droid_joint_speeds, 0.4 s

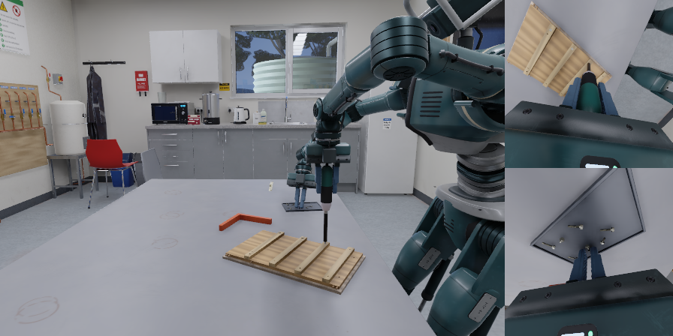R joints 71 64 -108 94 -77 38 124, 434 -284 19, 13 42 -90, -96 29 0, 9. L joints 104 28 -114 112 -84 70 -11, 391 86 181, -1 0 -100, -100 1 1, 30. Torso joints 417. Base. Camera 529 948 404, 7 -98 -19, -100 -7 -1

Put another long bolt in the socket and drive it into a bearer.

[0.20, -0.13, -0.22, 0.03, -0.33, 0.11, 0.43, 0.91, -0.01, 0.00, -0.01, 0.00, -0.02, -0.01, 0.01, 1.00, 0.005, 0.000, 0.000, 0.000]
